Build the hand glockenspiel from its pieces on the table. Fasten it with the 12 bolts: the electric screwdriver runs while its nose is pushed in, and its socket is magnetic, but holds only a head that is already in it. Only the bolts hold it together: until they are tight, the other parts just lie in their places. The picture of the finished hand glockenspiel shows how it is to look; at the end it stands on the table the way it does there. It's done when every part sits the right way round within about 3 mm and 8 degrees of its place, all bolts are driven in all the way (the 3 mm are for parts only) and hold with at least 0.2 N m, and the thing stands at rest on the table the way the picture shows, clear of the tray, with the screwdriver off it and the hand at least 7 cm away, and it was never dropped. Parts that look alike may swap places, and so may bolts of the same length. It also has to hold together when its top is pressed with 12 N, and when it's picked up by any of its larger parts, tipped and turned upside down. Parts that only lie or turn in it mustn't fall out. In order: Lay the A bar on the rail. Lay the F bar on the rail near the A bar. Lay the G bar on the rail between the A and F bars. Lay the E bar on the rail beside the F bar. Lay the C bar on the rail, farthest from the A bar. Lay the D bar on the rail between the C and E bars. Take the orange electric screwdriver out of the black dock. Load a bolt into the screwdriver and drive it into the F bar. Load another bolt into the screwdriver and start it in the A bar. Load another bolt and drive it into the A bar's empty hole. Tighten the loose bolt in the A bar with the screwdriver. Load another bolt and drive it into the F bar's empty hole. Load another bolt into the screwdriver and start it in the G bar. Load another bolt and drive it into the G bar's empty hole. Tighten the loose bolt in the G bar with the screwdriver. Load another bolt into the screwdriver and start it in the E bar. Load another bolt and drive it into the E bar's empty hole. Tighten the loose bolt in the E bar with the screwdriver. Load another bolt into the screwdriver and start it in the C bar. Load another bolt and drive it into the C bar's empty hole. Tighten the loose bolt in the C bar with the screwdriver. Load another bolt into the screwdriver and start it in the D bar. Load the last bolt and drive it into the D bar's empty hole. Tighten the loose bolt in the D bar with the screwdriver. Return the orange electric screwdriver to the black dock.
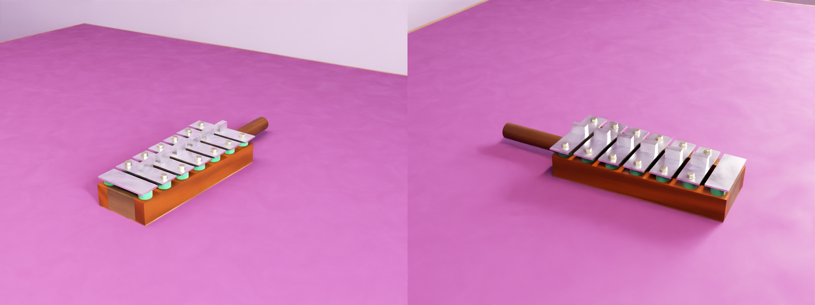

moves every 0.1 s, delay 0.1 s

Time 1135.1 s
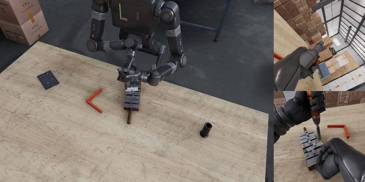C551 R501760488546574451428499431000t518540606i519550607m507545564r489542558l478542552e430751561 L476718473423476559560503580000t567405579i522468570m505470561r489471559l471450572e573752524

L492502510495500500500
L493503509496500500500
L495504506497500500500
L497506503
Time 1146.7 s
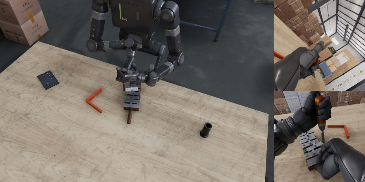C551 R501760488546574451428499431000t518540606i519550607m507545564r489542558l478542552e430751561 L474724478423479561560509579000t567405579i522468570m505470561r489471559l471450572e571754529

L501499502e505499499
L502499501
L502499501
L502499501
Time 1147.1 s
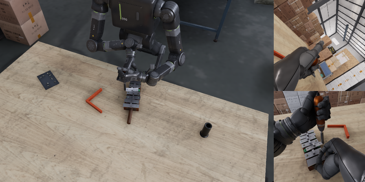C551 R501760488546574451428499431000t518540606i519550607m507545564r489542558l478542552e430751561 L475724478423479561560509579000t567405579i522468570m505470561r489471559l471450572e573754529

hold
L500499501
L500499501
L500499501
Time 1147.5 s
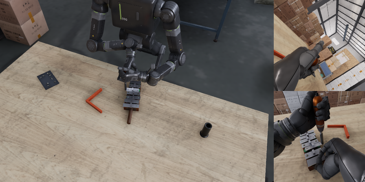C551 R501760488546574451428499431000t518540606i519550607m507545564r489542558l478542552e430751561 L476724479423479561560509579000t567405579i522468570m505470561r489471559l471450572e573754530

hold
hold
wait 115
L499498500
L497497499
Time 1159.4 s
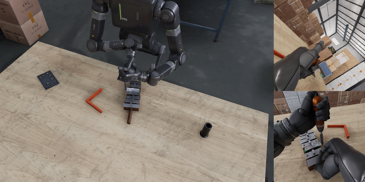C551 R501760488546574451428499431000t518540606i519550607m507545564r489542558l478542552e430751561 L476724479423479561560509579000t567405579i522468570m505470561r489471558l471450572e573753530

L496494498
L496489497
L499485496
L503487495
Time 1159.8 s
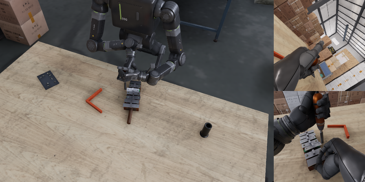C551 R501760488546574451428499431000t518540606i519550607m507545564r489542558l478542552e430751561 L475720478423479561560509579000t567405579i522468570m505470561r489471558l471450572e573753527

L508490494
L513494492
L516497490
L516500490
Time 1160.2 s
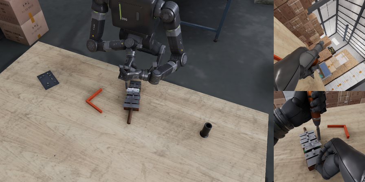C551 R501760488546574451428499431000t518540606i519550607m507545564r489542558l478542552e430751561 L479718475423479561560509579000t567405579i522468570m505470561r489471558l471450572e576752525

L514501492
L509504495
L504506497
L500506499
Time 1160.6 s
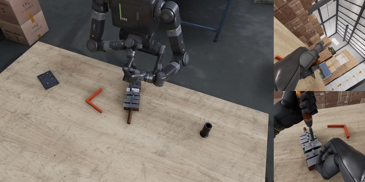C551 R501760488546574451428499431000t518540606i519550607m507545564r489542558l478542552e430751561 L485719472423479561560509579000t567405579i522468570m505470561r489471558l471450572e577751525

L499503501499501500500
L499501501
hold
hold
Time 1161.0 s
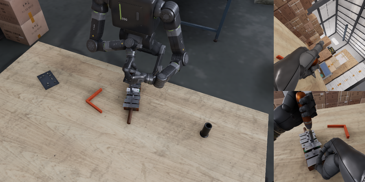C551 R501760488546574451428499431000t518540606i519550607m507545564r489542558l478542552e430751561 L485721472424479561561509579000t567405579i522468570m505470561r489471558l471450572e577752526

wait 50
L500500500
L501500501
L501500502
L500500502
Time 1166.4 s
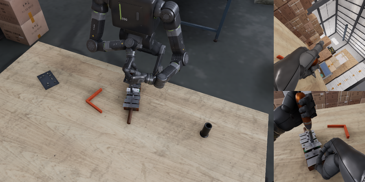C551 R501760488546574451428499431000t518540606i519550607m507545564r489542558l478542552e430751561 L486721472424479561561509579000t567405579i522468570m505470561r489471558l471450572e577752526

L500500502
L500499502
L500499502
L500499502
